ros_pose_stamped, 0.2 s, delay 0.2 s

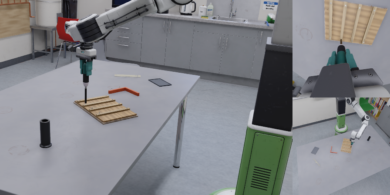R 808 -138 199, 0 -1 -100, -96 27 0, 31. Base. Camera -11 1332 682, 30 -89 -34, -94 -34 7
pose: {position: {x: 0.8082, y: -0.1377, z: 0.1995}, orientation: {x: 0.605, y: -0.796, z: 0.004, w: 0.001}}
gripper: {position: 0.0306}
base: {forward: 0.0000, left: 0.0000, turn_left: 0.000}

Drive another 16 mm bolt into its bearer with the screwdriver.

pose: {position: {x: 0.8073, y: -0.1375, z: 0.1917}, orientation: {x: 0.605, y: -0.796, z: 0.002, w: 0.001}}
gripper: {position: 0.0000}
